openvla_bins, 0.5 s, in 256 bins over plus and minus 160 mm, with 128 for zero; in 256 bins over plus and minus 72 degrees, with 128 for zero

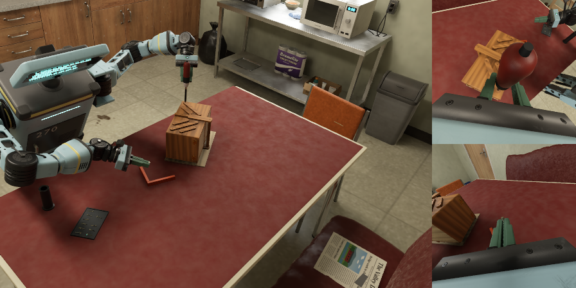R -291 83 1564, 90 30 31, 7 62 -78, 2. L -150 -326 1887, -1 99 -15, -99 -3 -11, 33. Base. Camera 1174, 8 -80 -59

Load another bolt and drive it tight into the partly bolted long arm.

147 91 118 127 140 110 1 127 131 130 128 128 128 52 128 128 128
